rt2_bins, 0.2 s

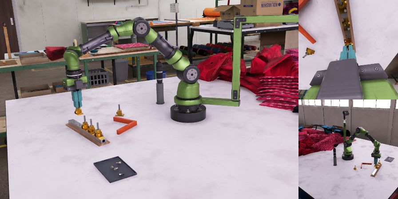R 287 -421 120, 0 1 -100, 85 -52 -1, 6. Camera 1451 399 540, -89 -36 -29, -37 93 -4

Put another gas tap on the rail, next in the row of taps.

0 127 127 107 128 128 129 255
